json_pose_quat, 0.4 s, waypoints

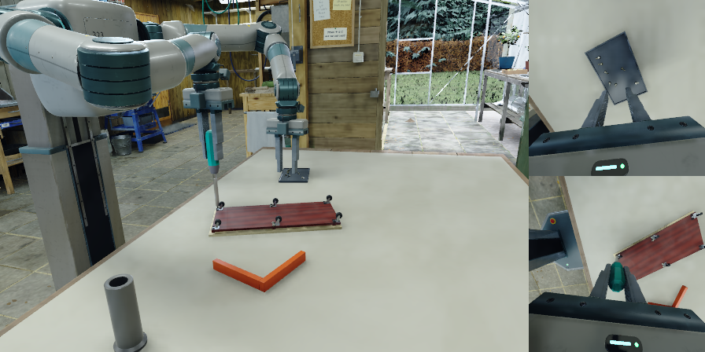R 441 -67 925, 0 0 -100, 96 -28 0, 28. L 544 251 796, -1 -5 -100, 99 -12 -1, 42. Base. Camera 882 -897 1156, -33 89 -30, 94 33 -5
{"right": {"position": [0.441, -0.067, 0.925], "rotation": [0.000, 0.801, 0.599, -0.001], "gripper": 0.028}, "left": {"position": [0.544, 0.251, 0.796], "rotation": [0.015, 0.748, 0.663, -0.023], "gripper": 0.042}, "base": [0.000, 0.000, 0.000]}

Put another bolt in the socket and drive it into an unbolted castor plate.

{"right": {"position": [0.440, -0.067, 0.924], "gripper": 0.000}, "left": {"position": [0.544, 0.250, 0.796], "rotation": [0.016, 0.748, 0.663, -0.022]}}
